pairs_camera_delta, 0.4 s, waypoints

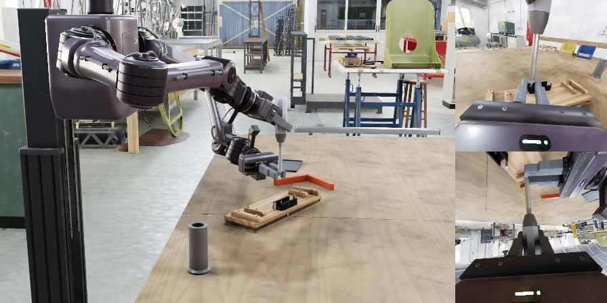R 149 -69 1551, 75 44 50, -46 -19 87, 29. L 138 62 1586, 50 29 -82, -87 11 -49, 16. Base. Camera 1265, 0 -97 -22

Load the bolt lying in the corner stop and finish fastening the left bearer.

R: position x=+0 y=-1 z=+0 rotation rx=+0.1 ry=+0.0 rz=-0.1 grip=-29 | L: position x=-3 y=-1 z=+5 rotation rx=-0.2 ry=+0.0 rz=-0.1 grip=-3 | base forward=+0 left=+0 turn_left=+0.0
